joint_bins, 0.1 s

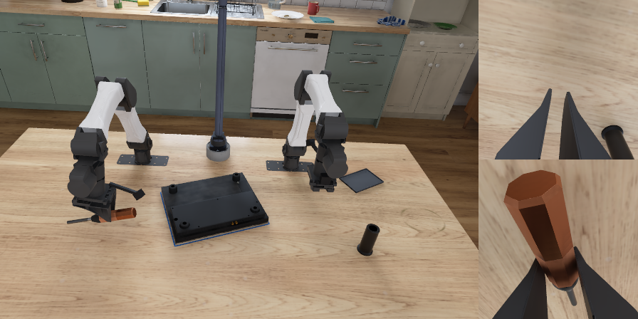R joints -3 25 83 70 98 86, 449 -303 77, 2 -14 -99, 100 0 2, 31. L joints -5 10 93 77 90 -5, 332 329 125, 0 0 -100, 0 100 0, 14. Camera 1206 47 850, -81 3 -58, 0 100 5

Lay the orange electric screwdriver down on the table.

128 130 130 123 142 128 73 128 128 128 128 128 128 48
